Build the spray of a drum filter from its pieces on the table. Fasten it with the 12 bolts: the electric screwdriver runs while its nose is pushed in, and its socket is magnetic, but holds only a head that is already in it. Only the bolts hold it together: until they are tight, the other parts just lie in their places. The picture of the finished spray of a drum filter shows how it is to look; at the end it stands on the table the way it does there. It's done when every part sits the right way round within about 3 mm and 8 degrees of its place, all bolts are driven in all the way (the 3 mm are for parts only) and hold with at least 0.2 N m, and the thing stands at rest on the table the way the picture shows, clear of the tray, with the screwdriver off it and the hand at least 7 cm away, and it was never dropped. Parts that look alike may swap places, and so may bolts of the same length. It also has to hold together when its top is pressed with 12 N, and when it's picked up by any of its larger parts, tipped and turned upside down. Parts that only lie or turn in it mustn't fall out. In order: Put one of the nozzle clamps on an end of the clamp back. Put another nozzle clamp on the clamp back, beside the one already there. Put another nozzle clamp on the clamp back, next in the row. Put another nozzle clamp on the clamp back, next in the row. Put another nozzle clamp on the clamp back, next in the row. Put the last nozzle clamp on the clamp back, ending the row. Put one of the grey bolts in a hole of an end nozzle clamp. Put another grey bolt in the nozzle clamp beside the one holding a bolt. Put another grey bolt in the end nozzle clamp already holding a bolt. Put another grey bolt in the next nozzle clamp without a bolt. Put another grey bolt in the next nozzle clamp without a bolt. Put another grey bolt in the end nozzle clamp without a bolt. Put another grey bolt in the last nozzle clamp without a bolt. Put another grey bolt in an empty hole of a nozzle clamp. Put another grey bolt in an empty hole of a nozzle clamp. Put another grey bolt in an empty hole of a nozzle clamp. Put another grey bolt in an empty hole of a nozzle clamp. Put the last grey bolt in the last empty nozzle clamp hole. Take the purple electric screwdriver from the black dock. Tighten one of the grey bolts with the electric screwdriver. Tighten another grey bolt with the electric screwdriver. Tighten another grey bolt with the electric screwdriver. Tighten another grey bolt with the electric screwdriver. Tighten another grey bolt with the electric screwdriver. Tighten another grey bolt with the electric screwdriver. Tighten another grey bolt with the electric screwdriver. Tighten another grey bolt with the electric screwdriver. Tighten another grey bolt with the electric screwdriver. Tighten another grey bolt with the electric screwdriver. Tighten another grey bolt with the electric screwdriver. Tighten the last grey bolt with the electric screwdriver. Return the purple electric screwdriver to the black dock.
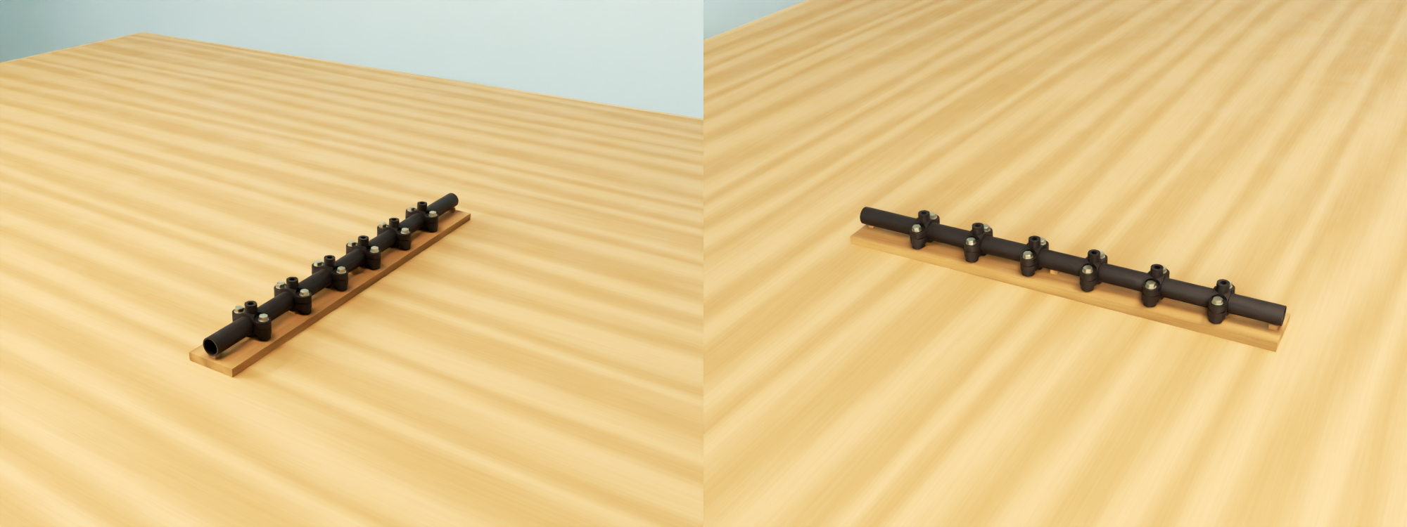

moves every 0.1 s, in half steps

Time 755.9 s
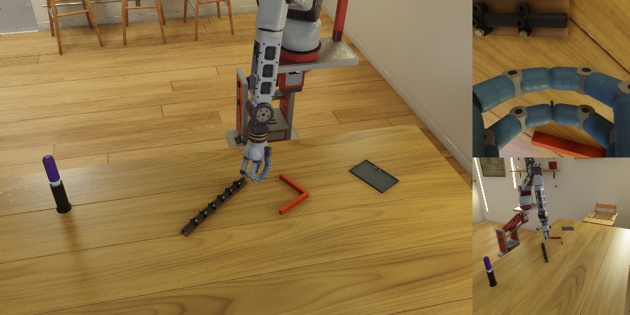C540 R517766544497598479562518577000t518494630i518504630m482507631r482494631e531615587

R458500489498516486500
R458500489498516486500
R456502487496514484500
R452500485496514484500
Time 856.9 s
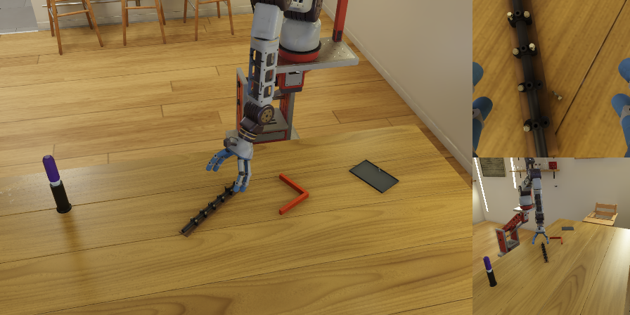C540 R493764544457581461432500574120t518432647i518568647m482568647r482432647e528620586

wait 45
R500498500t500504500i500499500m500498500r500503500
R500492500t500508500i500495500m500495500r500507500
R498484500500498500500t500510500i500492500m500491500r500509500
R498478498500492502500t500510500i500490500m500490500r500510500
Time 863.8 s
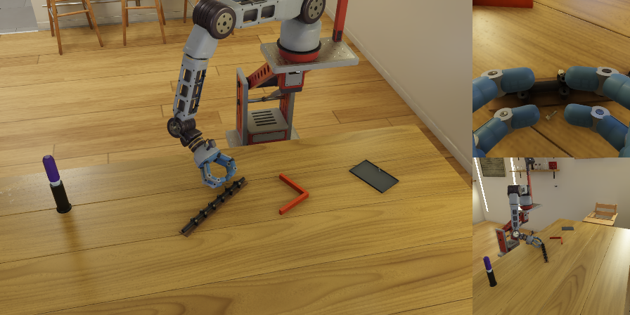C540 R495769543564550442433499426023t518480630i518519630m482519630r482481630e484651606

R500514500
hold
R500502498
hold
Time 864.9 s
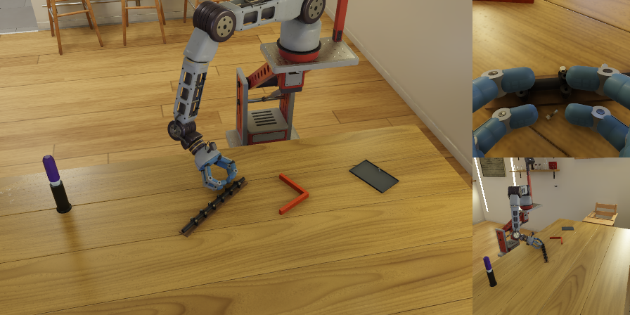C540 R496771543564550442433499425023t518480631i518520631m482520631r482480630e485653605

R502504500
R500504500
R500504500
R500506500
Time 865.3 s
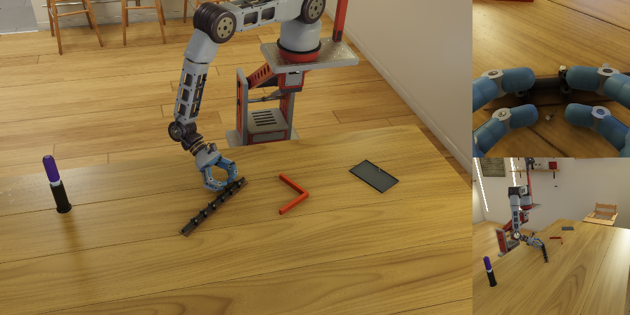C540 R496771543564550442433499425023t518480631i518520631m482520631r482480630e485654605

R500506500
hold
R500502500
R500504500
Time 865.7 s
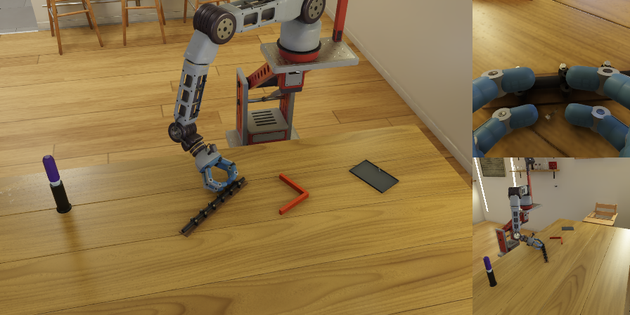C540 R496772543564550442433499425023t518480631i518520631m482520631r482480630e485655605

hold
R498504500
R498504500
hold
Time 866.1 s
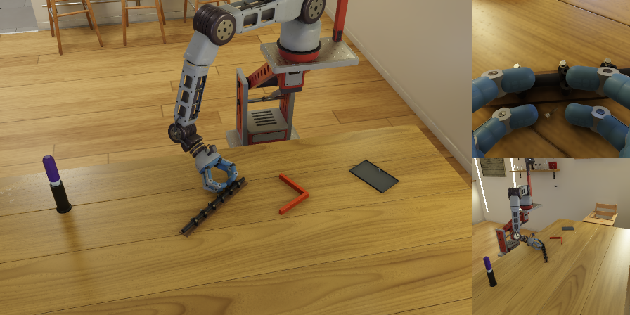C540 R496773543564550442433499425023t518480631i518520631m482520631r482480630e485656605

R500504500
hold
R500500500
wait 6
Rt500503500i500498500m500499500r500501500
Rt500506500i500495500m500495500r500505500
Ri500495500
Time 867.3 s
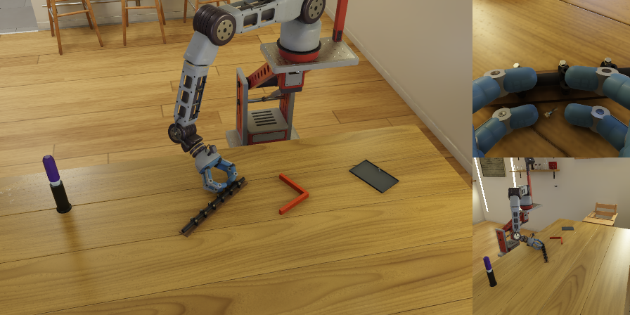C540 R496773543564550442433499425019t518483631i518518631m482518631r482481630e485656605

R500498500t500504500i500495500m500495500r500505500
Rt500503500i500495500m500495500r500505500
Ri500495500m500495500r500505500
Rt500503500i500495500m500495500r500505500
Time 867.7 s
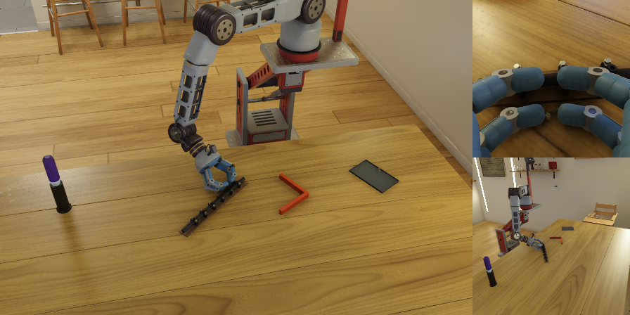C540 R496773543564550442433499425008t518487631i518512631m482512631r482487630e485655605

Rt500503500i500495500m500495500r500505500
Rt500504500i500495500m500495500r500505500
Rt500504500i500495500m500495500r500505500
Rt500504500m500500499r500499500
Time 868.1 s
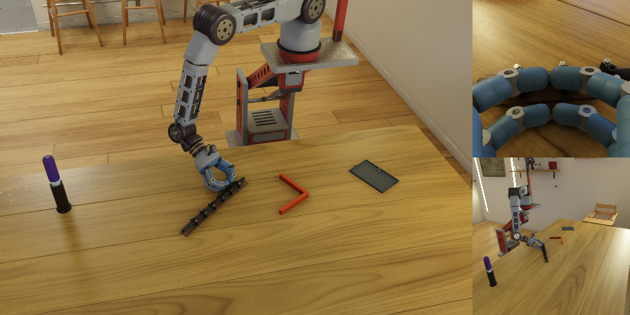C540 R496773543564550442433499425000t518492631i518506631m482508632r482491631e485655605

Rt500504500
Rt500501498i500497497m500495497r500504497
Rt500502497i500493495m500492496r500508496
Rt500504496i500491494m500490495r500510495
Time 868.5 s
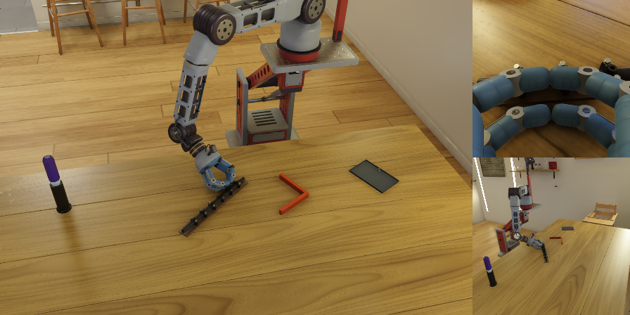C540 R496773543564550442433499425000t518493630i518505630m482507630r482492630e485655605

R500502500t500504497i500493495m500492496
Ri500493496m500492496
R498502502
R498502504i500493496
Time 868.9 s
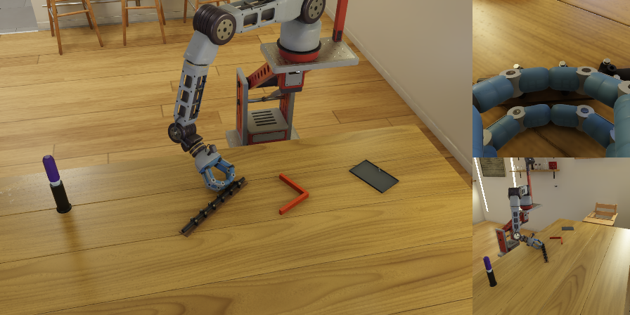C540 R495773543564550442433499425000t518493630i518504630m482506630r482492630e484655605

R496502504500500498500
R496502506
R492502508
R490502512
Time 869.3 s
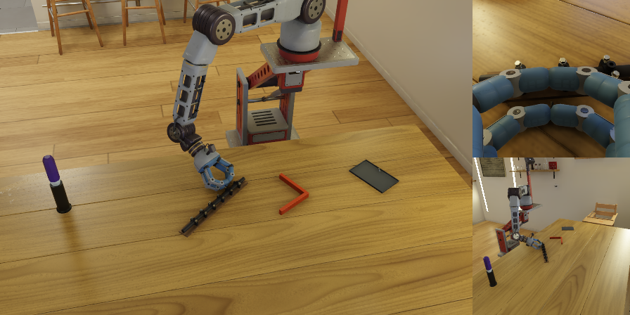C540 R495773544565549442433500425000t518493630i518504630m482506630r482492631e484656606

R484502516
R480502520
R478502522
R480502520
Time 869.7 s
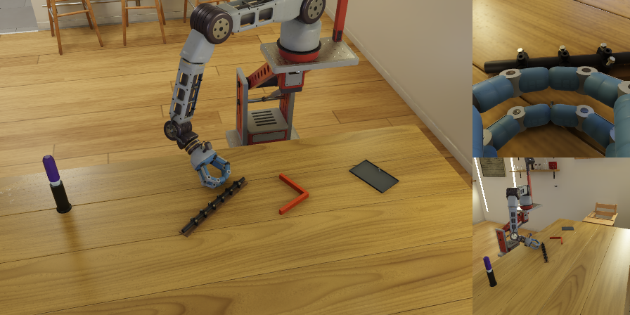C540 R491773547565549442433500425000t518493630i518504630m482506630r482492631e481656608

R486502512
hold
R498502502
hold
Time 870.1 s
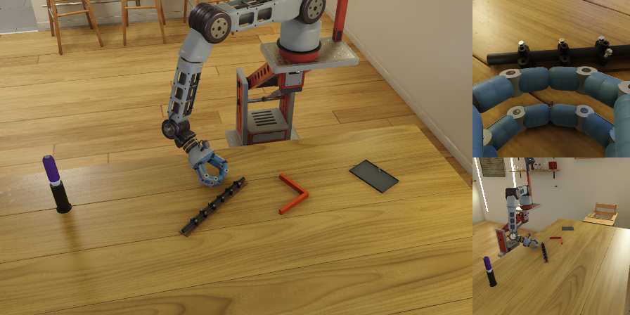C540 R490773548565549442433500425000t518493630i518504630m482506630r482492631e481656610

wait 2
Rt500503498i500494496m500494496r500508495
Rt500501499i500499498m500498498r500504497
Rt500498500i500504500m500502500r500500499
Rt500498501i500505501m500504501r500498500
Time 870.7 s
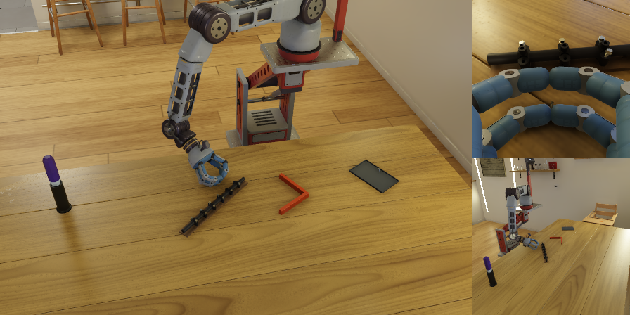C540 R490773548565549442433500425000t518492630i518507630m482507630r482492630e481656610

hold
hold
Rt500498500i500503500m500503500r500498500
Rt500499500i500501500m500501500r500500499
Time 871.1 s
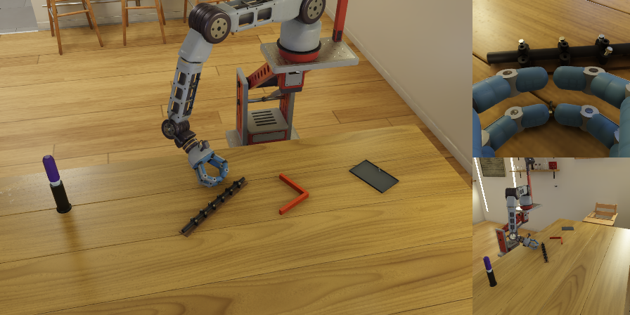C540 R489773549565549442433500425004t518490631i518510630m482511631r482490631e480656610

Rt500497500i500503500m500503500r500497500
Rt500497500i500503500m500503500r500497500
hold
Rt500500499i500501500m500499500r500499500
Rt500497500i500503500m500503500r500497500
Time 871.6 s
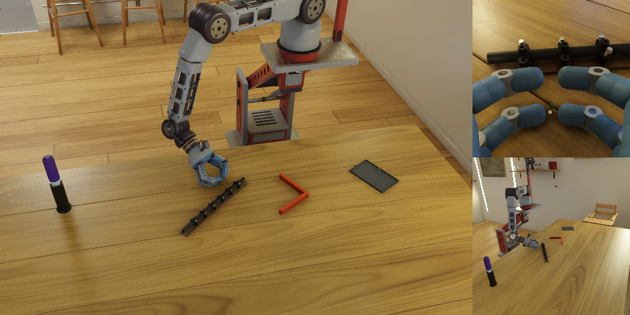C540 R489773549565549442433500425010t518487630i518513630m482513631r482487631e480656610

Rt500496500i500504500m500504500r500496500
hold
hold
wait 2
Rt500497500i500503500m500503500r500497500
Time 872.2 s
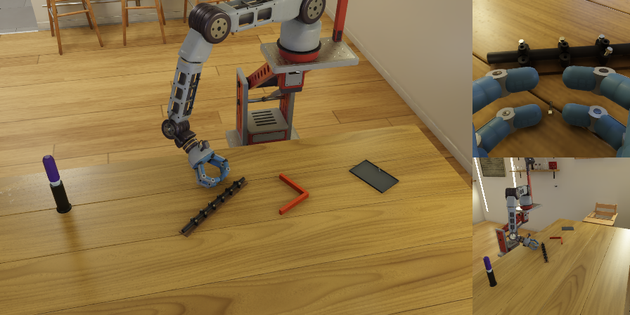C540 R489773549565549442433500425018t518483630i518517630m482517631r482483631e480656610

Rt500496500i500504500m500504500r500496500
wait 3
Rt500501500m500499500
Rt500497500i500503500m500503500r500497500
hold
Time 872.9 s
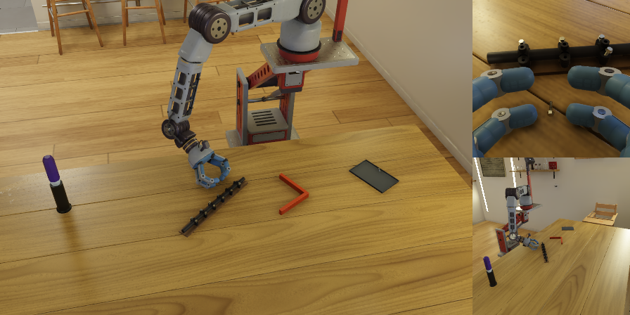C540 R489773549565549442433500425026t518479630i518521631m482521631r482479631e480656610

hold
hold
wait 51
R500498500
R498494500
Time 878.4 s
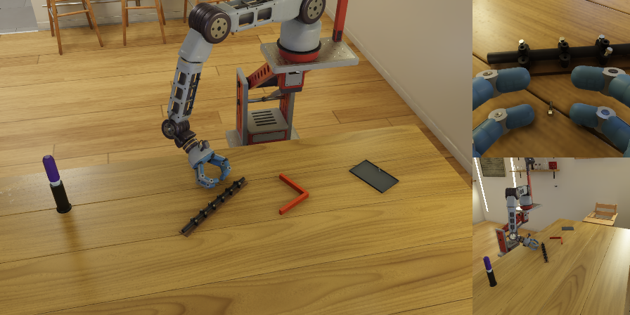C540 R489773549565549442433500425031t518476630i518524631m482524631r482476631e480656610

R500490500t500504500i500498500m500497500r500503500
R502488498502500504500t500507500i500495500m500495500r500505500
R506490498504500504500m500495500r500505500
R504492498t500503500i500495500m500495500r500505500
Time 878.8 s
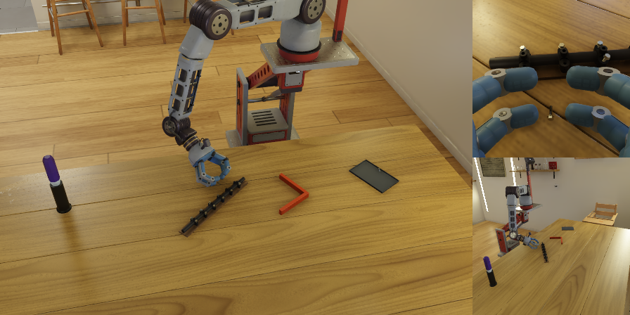C540 R490771548564551443433500425020t518483630i518519631m482519631r482481631e481653609

Rt500501500i500495500m500495500r500505500
R500498498t500501500i500495500m500495500r500504500
Rt500502500m500497500r500503500
R500502500t500499500i500498499m500498499r500502499
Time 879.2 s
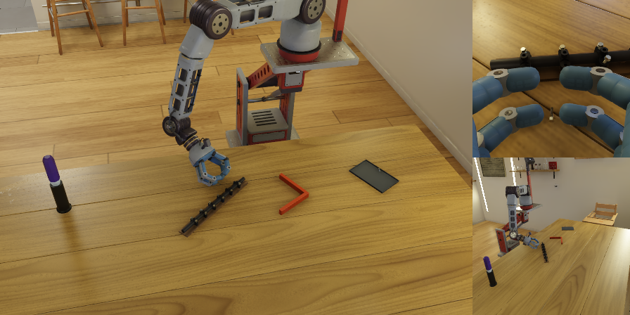C540 R490771548564552443433500425014t518484630i518514631m482514631r482485631e481652609

R500504500t500502499i500495498m500495498r500505498
R500508500t500504498i500492496m500492496r500508496
R500508500t500505497i500492496m500492496r500508496
R500510502t500500501i500503502m500504502r500497502
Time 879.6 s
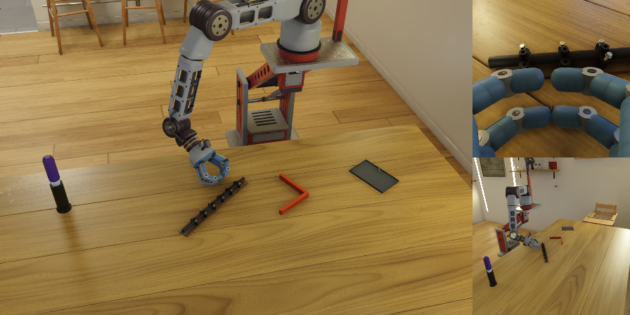C540 R490772548564552443433500425003t518488628i518507627m482507627r482493627e481654609

R502508502m500506503
Rt500498502r500494503
R500502500i500503501
R500504500
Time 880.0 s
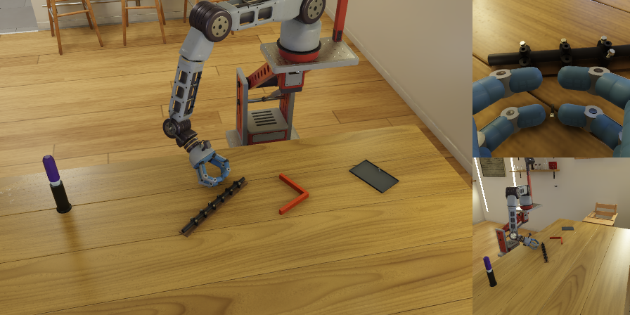C540 R490773548564552443433500425011t518486630i518513631m482513630r482486631e481654609

R500506500
hold
R500500500
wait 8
Rr500499501
hold
hold
hold
hold
hold
R500502498
R500504498498500498500t500501500i500499500m500499500r500501500
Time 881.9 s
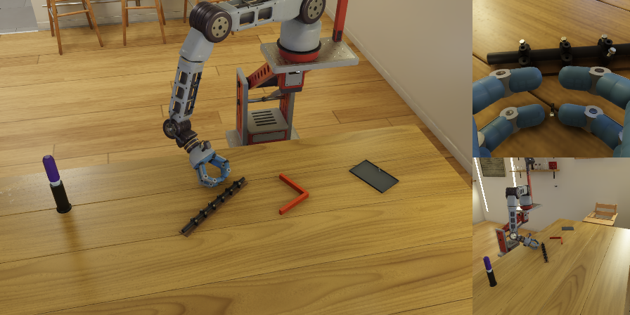C540 R490773548564551443433500425012t518486630i518514631m482513630r482486631e481655609

Rt500505500i500495500m500496500r500505500
Rm500495500
Rt500504500i500495500
Rt500504500i500495500m500495500r500505500
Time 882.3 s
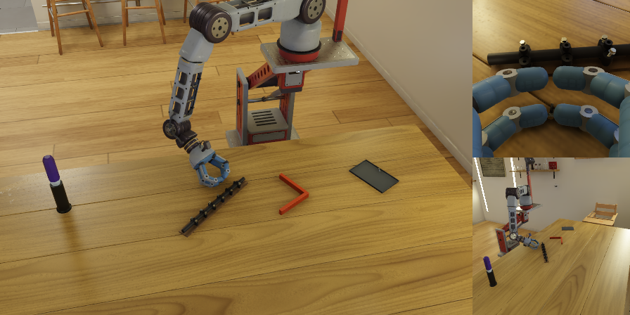C540 R490773548564551443433500425002t518491630i518509631m482509630r482489631e481656609

Ri500495500m500495500r500505500
Rt500503500i500496500m500500501r500502500
R500504500t500499500i500499499m500499499r500501499
Rt500501498i500496497m500496497r500504497
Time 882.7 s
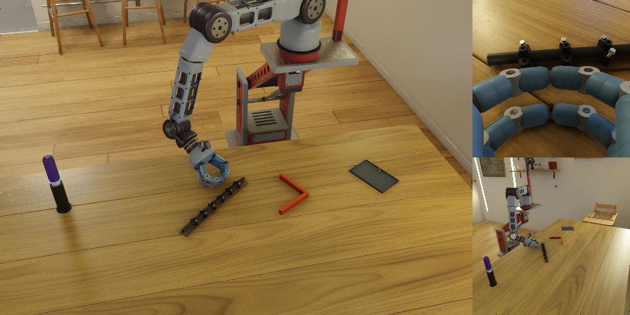C540 R490773548564551442433500425000t518492631i518506631m482508631r482489631e481656609

Rt500503497i500493495m500493496r500508496
Rt500505497i500492495m500492496r500509496
Ri500493496m500492496
Rt500503498i500494497m500494497r500506497
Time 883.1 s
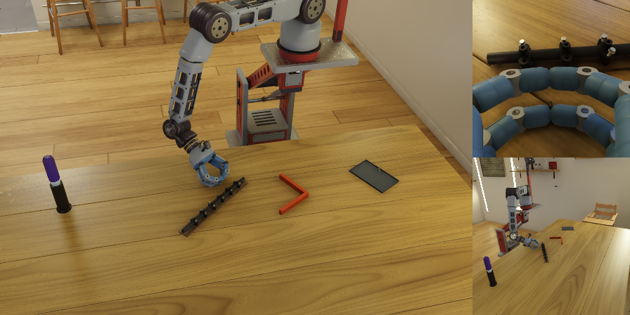C540 R490774548564551442433500425000t518493629i518505630m482506629r482492629e481656609

Rt500502499i500496498m500495498r500505498
Ri500495497
R500502500t500503498m500494497r500506497
R500500500t500504498i500494496m500493496
R500498500
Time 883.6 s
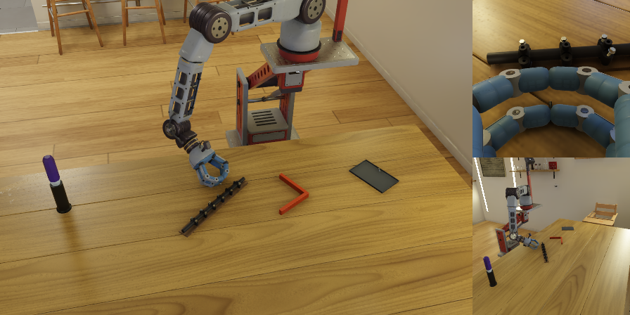C540 R490773548564551442433500425000t518493630i518505630m482506630r482492630e481656609

hold
R500496498
R500496498
R500496498
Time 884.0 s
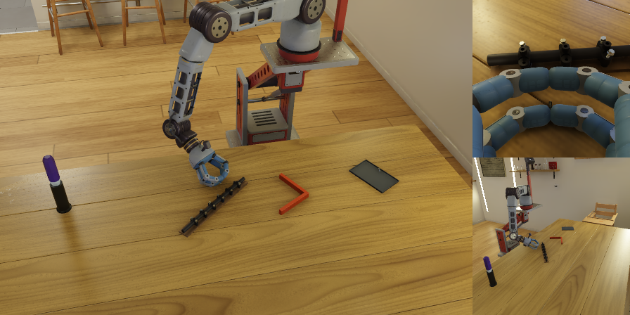C540 R490773548564551442433500425000t518493630i518505630m482506630r482492630e481655609

R500498500
hold
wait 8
R500498500t500505497i500491495m500491495r500509495
R500494500498498502500t500509494i500486490m500486490r500514491
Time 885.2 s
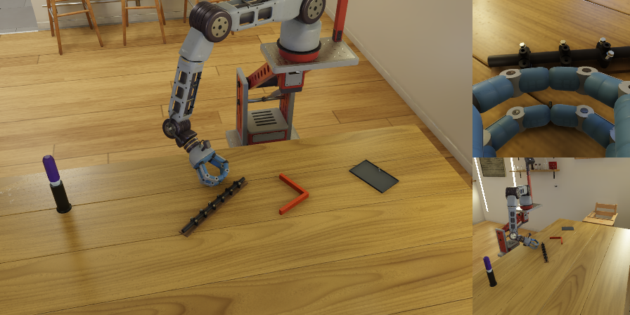C540 R490772548564551442433500425000t518493630i518504629m482506630r482492630e481655609

R500490500498496504500t500510493i500485489m500484489r500516489
R502484500494490510500i500485489
R506480500490484518500
R508480498484474528500
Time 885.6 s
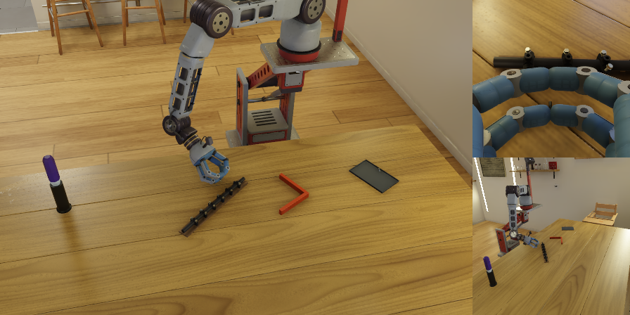C540 R491769548564553445440489421000t518494629i518504629m482506630r482492630e482651609

R508482496481468534500
R510486498477462538500
R510488500475458540500
R508492500475456538500
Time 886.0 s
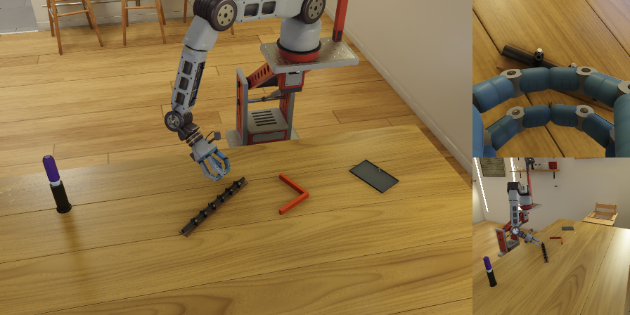C540 R493767548563562453469464412000t518494629i518504629m482506630r482492630e485644607

R508494498477456538500
R506496500477456536500
R506494500475454536500
R504496500475452536500
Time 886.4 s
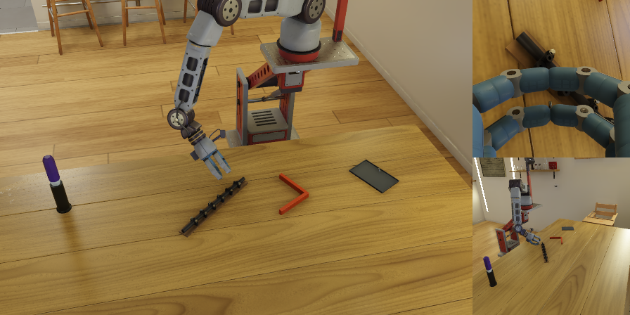C540 R494766549560570461508446416000t518494629i518504629m482506630r482492630e489639604

R504498498477452536500
R502498498477452534500
R502498498477452532500
R500498498477452532500
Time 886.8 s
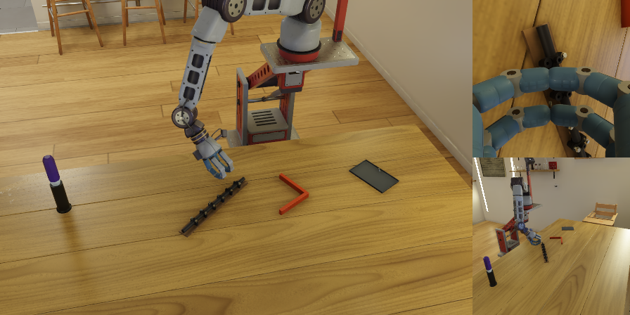C540 R494766549554578468547440435000t518494629i518504629m482506630r482492630e492635602

R500498498480450530500
R500500498480450530500
R498500496480448530500
R496500496480448530500
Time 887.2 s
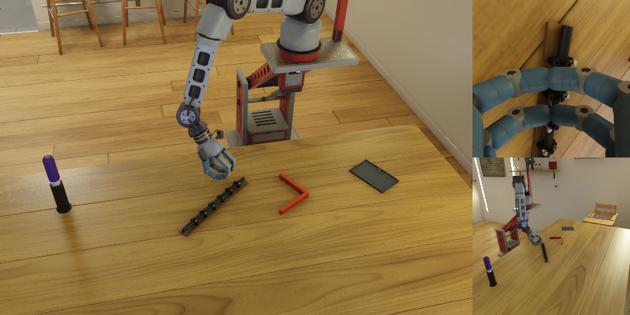C540 R494766548547584474577446466000t518494629i518504629m482506630r482492630e496632600

R494500494480448528500
R496502494482448528500
R496502494482448528500
R496500492482446526500
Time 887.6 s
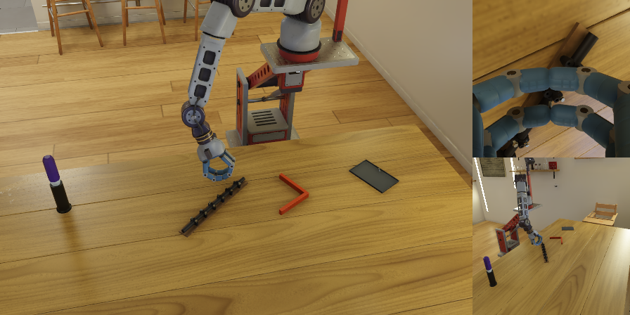C540 R493767547539589478592461504000t518494629i518504629m482506630r482492630e499630599

R494498492484446526500
R496498490484444526500
R496500490484444526500
R496502488486444524500
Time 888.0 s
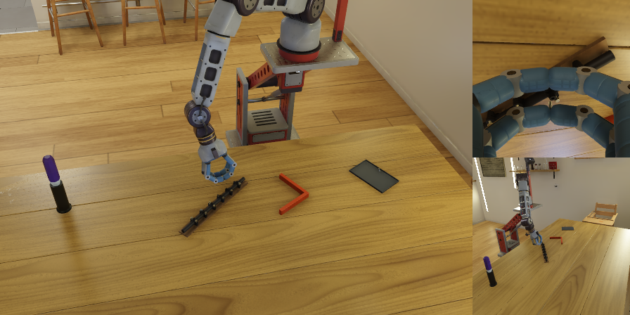C540 R491767546531593481588480544000t518494629i518504629m482506630r482492630e502628597

R496502486488446524500
R496504488488448522500
R498508490488452520500
R498514492492462516500
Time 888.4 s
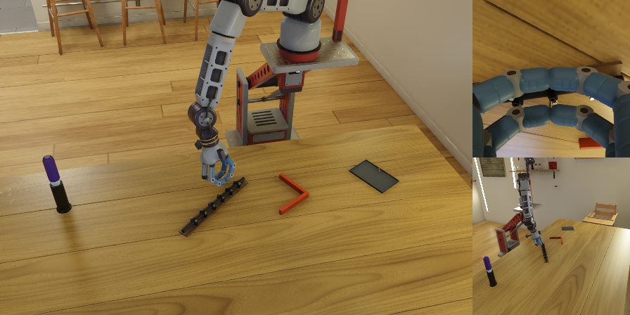C540 R490768543523596483568496573000t518494629i518504629m482506630r482492630e505628595

R498516492494474512500
R498516496498486506500
R500510498498494502500
R500506500
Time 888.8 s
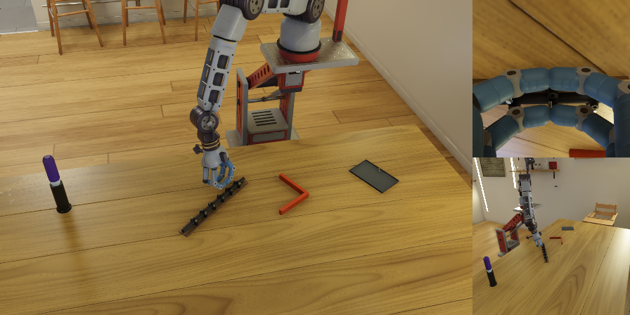C540 R490771542521596483561500579000t518494629i518504629m482506630r482492630e506630593

hold
hold
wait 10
R502502500t500513491i500481485m500480484r500520485
R502506502t500513490i500480484m500479483r500521484
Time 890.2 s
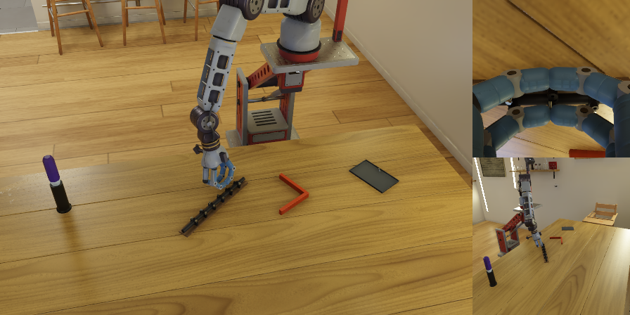C540 R490771543521596483562500579000t518494629i518504629m482506630r482492630e506630593

R502510502r500522484
R502508502
R502506500
hold
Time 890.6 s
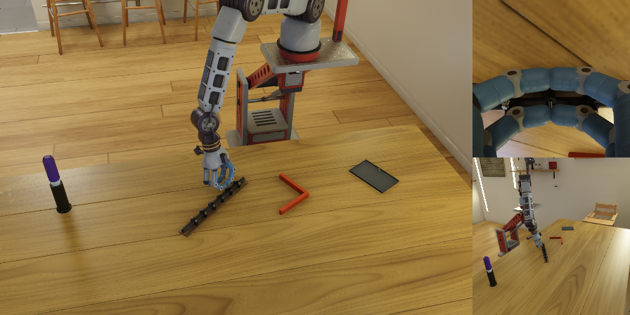C540 R491773543521596483562500579000t518494629i518504629m482506630r482492630e506631593

R500504500
hold
R500502500
R500500500500496500500
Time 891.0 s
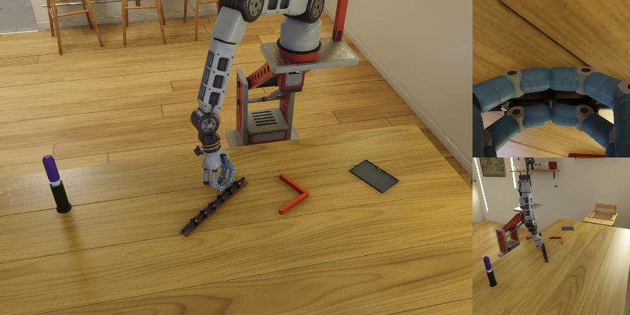C540 R491773543521596483562500579000t518494629i518504629m482506630r482492630e506631593

hold
R502502498500502500500
R502502498500506500500
R502502500500500500500
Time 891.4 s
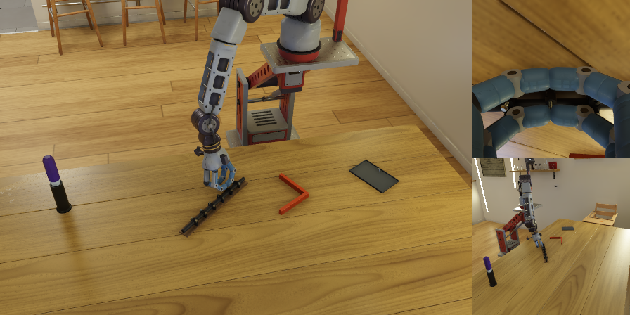C540 R491773543521596483562500578000t518494629i518504629m482506630r482492630e506631593

R502500500500494500500
R500500500500500500500
R500500500500506500500
R500500500500504500500
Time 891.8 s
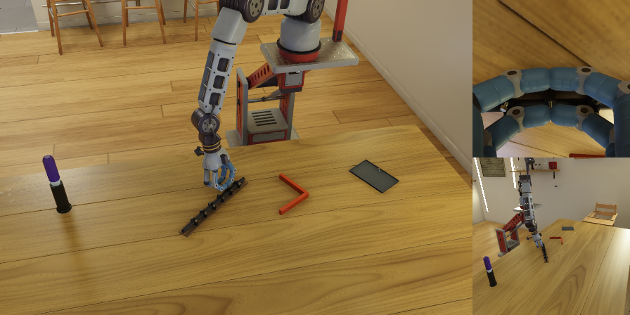C540 R491773543521596483563500578000t518494629i518504629m482506630r482492630e506631593

R502502498500498500500
hold
hold
hold
R500502500
